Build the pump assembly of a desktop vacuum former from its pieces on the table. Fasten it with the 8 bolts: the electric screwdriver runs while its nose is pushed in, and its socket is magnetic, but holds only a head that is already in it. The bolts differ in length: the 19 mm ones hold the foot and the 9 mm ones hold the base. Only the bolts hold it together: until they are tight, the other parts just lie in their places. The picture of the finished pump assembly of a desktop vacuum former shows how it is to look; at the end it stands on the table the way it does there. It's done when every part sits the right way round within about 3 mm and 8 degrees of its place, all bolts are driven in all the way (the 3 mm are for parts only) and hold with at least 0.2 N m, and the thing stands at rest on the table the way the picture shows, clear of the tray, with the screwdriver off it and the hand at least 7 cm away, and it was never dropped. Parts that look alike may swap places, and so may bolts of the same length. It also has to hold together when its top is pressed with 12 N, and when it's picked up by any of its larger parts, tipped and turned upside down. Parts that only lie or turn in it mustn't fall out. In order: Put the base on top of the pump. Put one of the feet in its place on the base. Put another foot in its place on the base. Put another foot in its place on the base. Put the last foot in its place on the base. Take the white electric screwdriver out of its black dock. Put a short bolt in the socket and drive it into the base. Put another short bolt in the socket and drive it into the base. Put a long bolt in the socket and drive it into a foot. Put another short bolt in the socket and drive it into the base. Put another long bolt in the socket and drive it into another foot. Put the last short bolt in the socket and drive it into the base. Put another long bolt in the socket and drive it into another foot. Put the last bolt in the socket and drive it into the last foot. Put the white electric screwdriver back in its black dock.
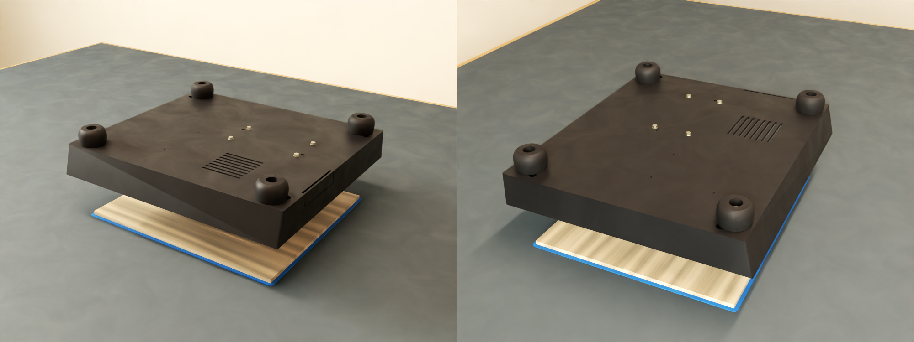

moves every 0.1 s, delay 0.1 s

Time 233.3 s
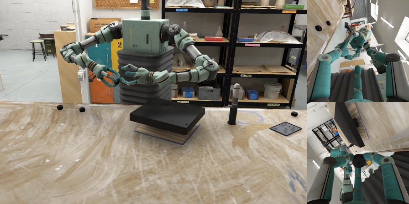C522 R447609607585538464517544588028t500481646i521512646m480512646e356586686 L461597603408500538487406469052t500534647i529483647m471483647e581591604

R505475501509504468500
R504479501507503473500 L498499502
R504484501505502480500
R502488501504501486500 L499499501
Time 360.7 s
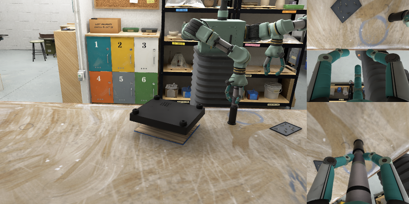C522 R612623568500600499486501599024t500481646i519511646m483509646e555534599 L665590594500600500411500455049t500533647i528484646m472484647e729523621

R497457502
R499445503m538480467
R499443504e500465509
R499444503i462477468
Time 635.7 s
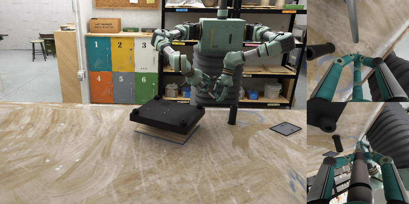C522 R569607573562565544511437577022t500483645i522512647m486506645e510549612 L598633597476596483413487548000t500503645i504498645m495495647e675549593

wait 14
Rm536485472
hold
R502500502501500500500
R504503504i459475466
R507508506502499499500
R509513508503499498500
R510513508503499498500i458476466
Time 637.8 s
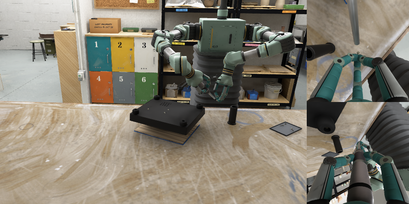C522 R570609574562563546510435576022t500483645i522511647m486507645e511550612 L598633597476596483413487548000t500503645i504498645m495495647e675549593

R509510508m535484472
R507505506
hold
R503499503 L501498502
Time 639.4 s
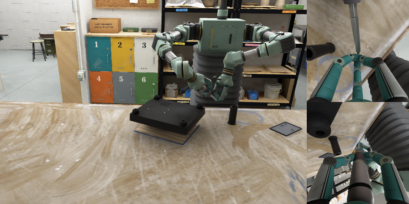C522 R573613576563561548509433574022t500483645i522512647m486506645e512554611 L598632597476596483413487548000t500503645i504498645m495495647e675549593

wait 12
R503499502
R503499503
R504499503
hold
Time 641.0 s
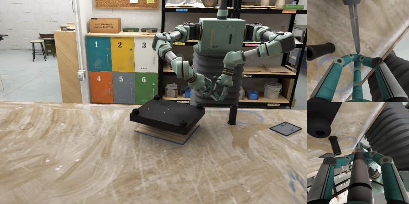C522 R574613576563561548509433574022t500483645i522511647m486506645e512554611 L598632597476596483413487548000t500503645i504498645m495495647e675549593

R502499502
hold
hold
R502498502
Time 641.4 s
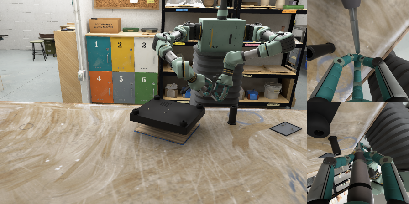C522 R574613576563561548509433574022t500483645i522511647m486506645e512554611 L598632597476596483413487548000t500503645i504498645m495495647e675549593

R502497502
hold
R501497503
hold
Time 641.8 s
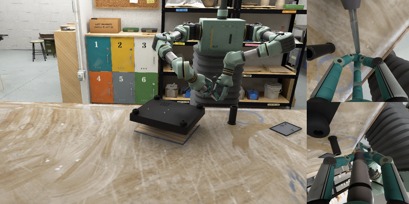C522 R574613576563561548509433574022t500483645i522511647m486506645e512554611 L598632597476596483413487548000t500503645i504498645m495495647e675549593

R500498503
hold
R500499502
hold
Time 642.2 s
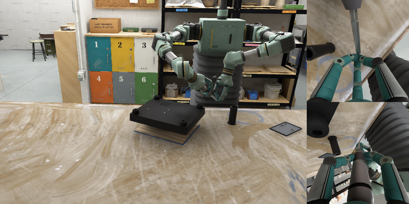C522 R574613576563561547509434574022t500483645i522511647m486506645e512554611 L598632597476596483413487548000t500503645i504498645m495495647e675549593

R501499501
R502499501
hold
R503498502
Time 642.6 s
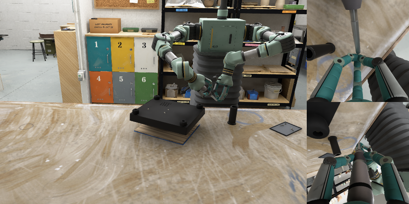C522 R574614576563561547509434574022t500483645i522512647m486506645e512554611 L598632597476596483413487548000t500503645i504498645m495495647e675549593

hold
hold
hold
R502498503
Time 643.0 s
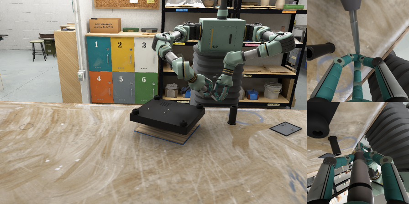C522 R574614576563561547509434574022t500483645i522511647m486506645e512554611 L598633597476596483413487548000t500503645i504498645m495495647e675549593

hold
R501499503m535485472
R501499502
hold
hold
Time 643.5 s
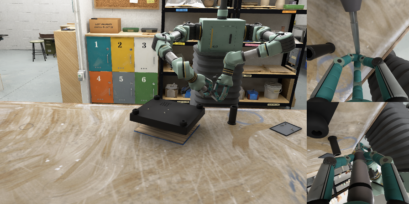C522 R574614576563561547509434574022t500483645i522511647m486506645e511554611 L598633597476596483413487548000t500503645i504498645m495495647e675549593

hold
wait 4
R500497501
R498495500
R496493498
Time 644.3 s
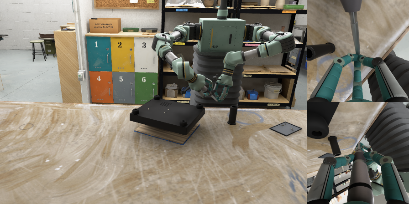C522 R574614576563561547509434574022t500483645i522511647m486506645e512554611 L598632597476596483413487548000t500503645i504498645m495495647e675549593

R493490495
R490487493
R489485492
R490486493
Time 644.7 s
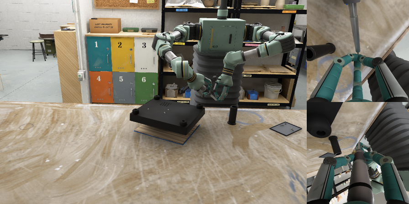C522 R572612575563561547509433574022t500483645i522512647m486506645e512553611 L598632597476596483413487548000t500503645i505498645m495495647e675549593

R494489496
hold
L501499501
hold
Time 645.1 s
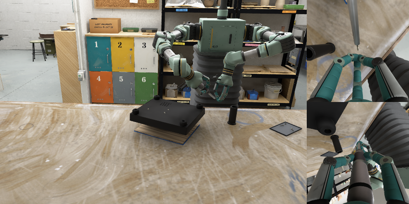C522 R570609573563561547509433574022t500483645i522511647m486506645e513552610 L598632597476596483413487548000t500503645i504499645m495495647e675549593

hold
hold
hold
hold
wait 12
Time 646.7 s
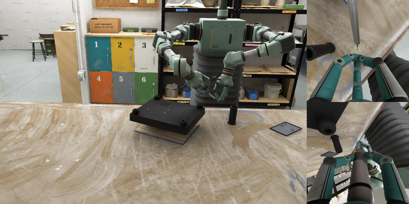C522 R569609573563561548509433574022t500483645i522511647m486506645e513551610 L598633597476596483413487548000t500503645i504499645m495495647e675549593

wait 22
Rm535486473
hold
hold
hold
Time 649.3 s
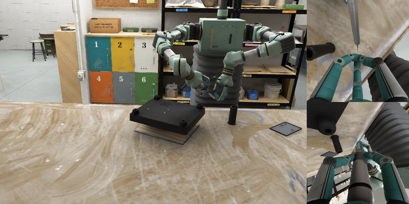C522 R569609573563561548509433574022t500483645i522511647m486506645e513551610 L598633597476596483413487548000t500503645i504499645m495495647e675549593

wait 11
R498497502499500501500 L503499503t500475481i469517470m534522466
R494495504498500502500 L508499505t500489492i483509487m519513484
R485490506496500505500 L518499504502497499500t500504500i500498499m500502497
R475485510493500509500 L530500499504494499500t500508502i506495502m494498500
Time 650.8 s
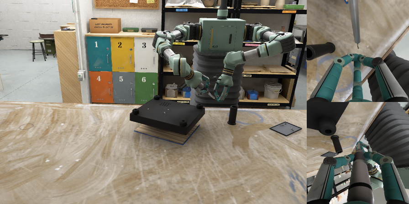C522 R569609573563562547509434575022t500483645i522511647m486506645e512551611 L599633597476596483413487548000t500504645i505499645m495495647e675549593

R463479514490500513500 L543500491508490498500m495498500
R453474518487501517500 L554501484511486498500t500505501i504496501
R447471520485501519500 L561501479512484497500
R443469522484500520500i457476465 L565501477513482496500
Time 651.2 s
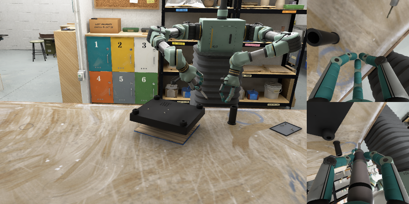C522 R560605575556571542515441579022t500483645i522511647m486506645e503543617 L608633596479597487410486541006t500511647i509495647m490494646e686549595

R441469522484500520500 L567501477513482495500
R441469522484500520500 L567502476513481495500
R440469522484500521500 L567502476513481494500
R440469521484500521500i458476465e474473546 L567501476512481494500
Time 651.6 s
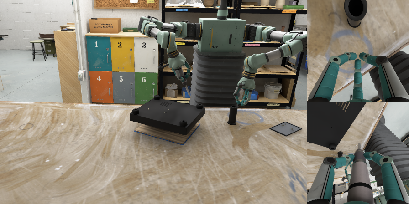C522 R539595582537589526528463589022t500483644i522512647m486506645e490532632 L630634587485599498403486518009t500513646i511494646m489494647e702548600

R440469521484500521500 L567501476512481493500
R441470521484500521500 L568502476512482493500
R448477520486500518500 L568503476512482492500
R459488516489500515500 L569502477511482491500
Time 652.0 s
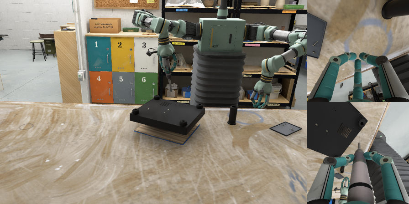C522 R519586588516598509534486593022t500483644i522512647m486506645e481524648 L651635579492599509400492496009t500513646i511494646m489494647e713546604

R473499510493500510500 L568501477510481491500
R486507506 L567501476510481490500
R495508503 L559506479509483491500
L548513483507487492500
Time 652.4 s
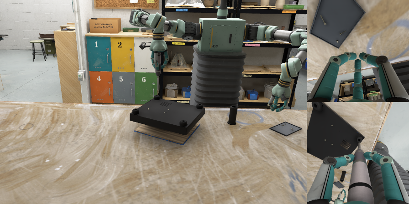C522 R508585591503600499535500594022t500483644i522512647m486506645e477525657 L673636572498598520403503475009t500513646i511494646m489494647e716546607

R500501501500500501500 L533517490505491494500
L518518495
L508513499
L503508500
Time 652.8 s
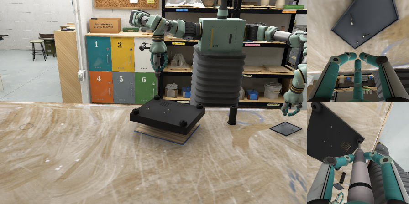C522 R507587591502600498535501594022t500483644i522512647m486506645e476526657 L685641567502596527407512464009t500513646i511494646m489494647e714550606

hold
hold
hold
hold
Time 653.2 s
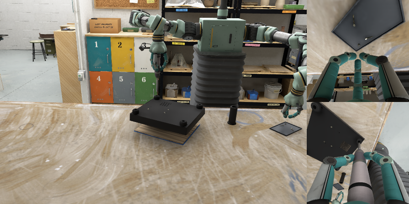C522 R507587591502600499535501594022t500483644i522512647m486506645e476526657 L686643566503596527408513464009t500513646i511494646m489494647e714551605

hold
hold
Ri458475465
hold
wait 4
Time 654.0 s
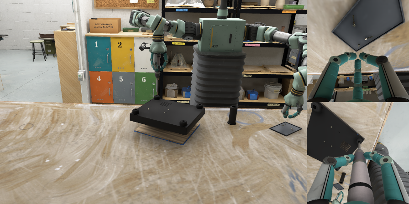C522 R507587591502600499535501594022t500483644i522512647m486506645e476526657 L686643566503596527408513464009t500513646i511494646m489494647e714551605

hold
hold
hold
hold
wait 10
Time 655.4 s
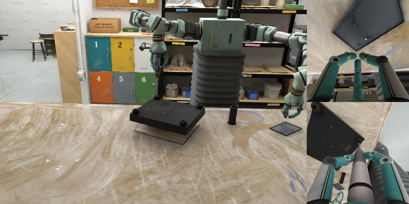C522 R507587591502600499535501594022t500483644i522512647m486506645e476526657 L686643566503596527408513464009t500513646i511494646m489494647e714551605

hold
hold
hold
hold
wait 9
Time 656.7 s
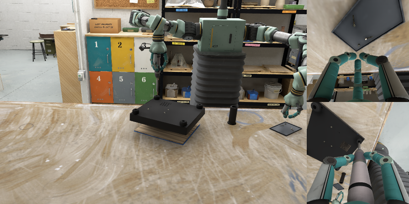C522 R507587591502600499535501594022t500483644i522512647m486506645e476526657 L686643566503596527408513464009t500513646i511494646m489494647e714551605

hold
Rm536487473
hold
hold
hold
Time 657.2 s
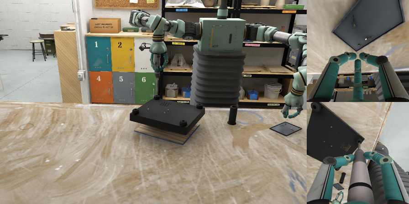C522 R507587591502600499535501594022t500483644i522512647m486507645e476526657 L686643566503596527408513464009t500513646i511494646m489494647e714551605

Rm535486473
hold
hold
hold
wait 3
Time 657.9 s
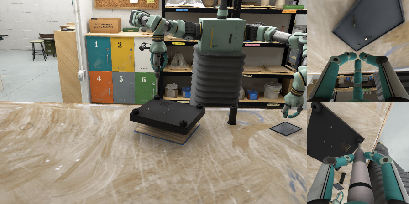C522 R507587591502600499535501594022t500483644i522511647m486507645e476526657 L686643566503596527408513464009t500513646i511494646m489494647e714551605

hold
hold
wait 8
R502499501 L501501502
R502502501499500501500 L500504502
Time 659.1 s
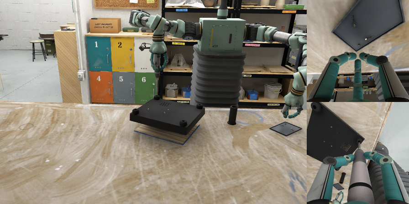C522 R507587591502600499535501594022t500483644i522511647m486507645e476526657 L686643566503596527408513464009t500513646i511494646m489494647e714551605

R502505501499500502500 L500511502500499500500
R502506502 L500518501
R501505502 L500521501500498500500
L500521501
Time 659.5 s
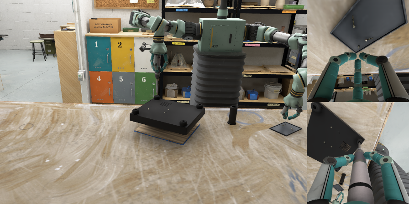C522 R507588591501600498535502594022t500483644i522511647m486507645e476526657 L686645566503596527408513463009t500513646i511494646m489494647e713553605

L500516501
R501498501 L501512502
L501508501
hold
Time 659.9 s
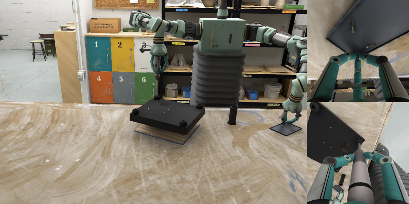C522 R507590591500600498535502594022t500483644i522511647m486507645e476527657 L686652566502596528408513462009t500513646i511494646m489494647e711558605

hold
hold
hold
Ri457476464 Lt500502502i501501501
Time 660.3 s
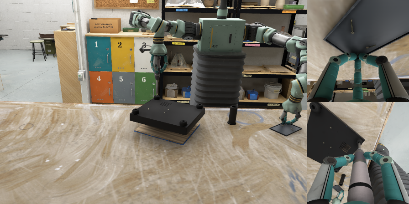C522 R507590592500600498535502594022t500483644i522511647m486507645e476527657 L685653566502596527408513462008t500511646i510493646m489494647e711558604

Li502501501
Lt500503502
L502502502
Lt500504502i503501501
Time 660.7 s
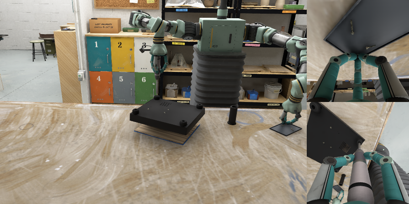C522 R507590591500600498535502594022t500483644i522512647m486507645e476527657 L685653566502596527408513462007t500511646i510494646m489494647e711558604

hold
Lt500505502
hold
Lt500505502
Lt500505503i503500502
Lt500506503i503499502
hold
Li504499501
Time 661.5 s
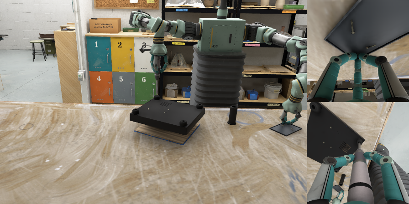C522 R507590591500600498535502594022t500483644i522512647m486507645e476527657 L685652566502596527408513462008t500511646i511494646m489494647e711558604

hold
Lt500507503
Li504498502
hold
hold
Lt500508503
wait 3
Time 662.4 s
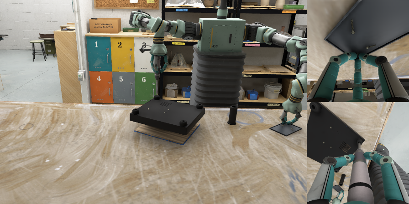C522 R507590591500600498535502594022t500483644i522512647m486507645e476527657 L686652566502596527408513462008t500512646i511495646m489494647e711558604

Lt500508503
Li503497502
hold
Lt500509503
hold
R501499501 Lt500498501i497501501m504503500
R501503501 Lt500496501i496502500
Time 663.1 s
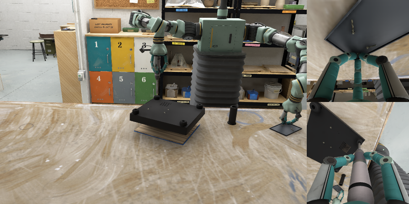C522 R507590591500600498535502594022t500483644i522512647m486507645e476527657 L686652566502596527408513462009t500513646i511494647m489494647e711558604

R501506501 Lt500495500i495503500m505503500
R502505501 Lt500495500i495504500m505503500
R502502501 Lt500497498i495503497m506503497
Lt500483490i480512484m522512484
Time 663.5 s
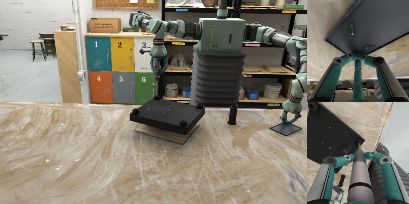C522 R507592592500600498535502594022t500483644i522512647m486507645e476528657 L685652566502596527408513462000t500508647i506496648m493496648e711558604

Lt500472480i467519468m534519468
Lt500468476i464521462m538521461
hold
L501498501
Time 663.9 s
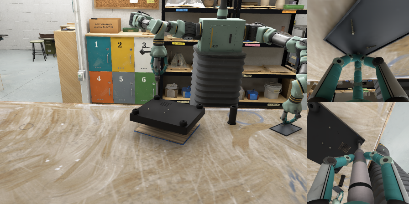C522 R507592591500600498535502594022t500483644i522512647m486507645e476528657 L686653566502596527408513462000t500505645i504496645m494497646e711559604

L501497501
Ri458475464 L501494501
L501492502
L501487502
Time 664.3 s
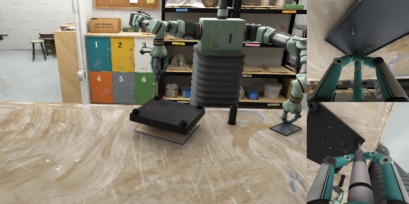C522 R507592591500600498535502594022t500483644i522512647m486507645e476528657 L686652566502596527408513462000t500504645i504496645m494497646e711558604

L501483502
L501477502
L500475502
L501477502
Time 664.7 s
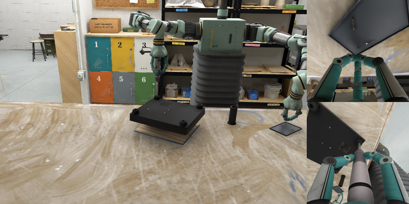C522 R507592591500600498535502594022t500483644i522512647m486507645e476528657 L686647566502596527408513462000t500504645i504496645m494497646e713555605

L500483502
hold
L501495501
hold
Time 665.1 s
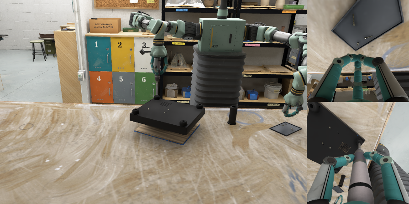C522 R507592591500600498535502594022t500483644i522512647m486507645e476528657 L686642567502596527408513462000t500504645i504496645m494497646e714551605

L501498501
hold
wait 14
Ri457476464
hold
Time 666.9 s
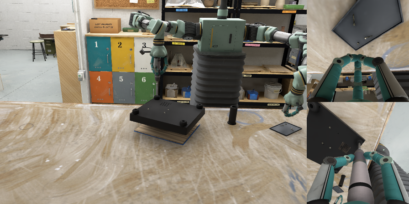C522 R507592591500600498535502594022t500483644i522512647m486507645e476528657 L686642567502596527408513462000t500504645i504496645m494497646e714551605

hold
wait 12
Ri458475464
hold
hold
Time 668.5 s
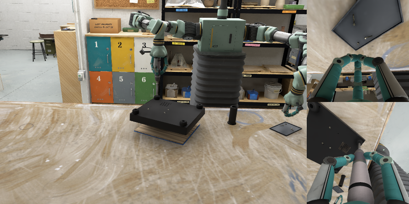C522 R507592591500600498535502594022t500483644i522512647m486507645e476528657 L686642567502596527408513462000t500504645i504496645m494497646e714551605

hold
hold
hold
hold
hold
Rm535486474
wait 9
R501498503
R501499503
R501500503
hold
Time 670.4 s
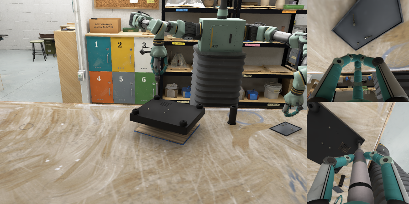C522 R507592592500600498535502594022t500483644i522512647m486507645e476528657 L686642567502596527408513462000t500504645i504496645m494497646e714551605

R501500502
R501500501
R501500501
R501500501
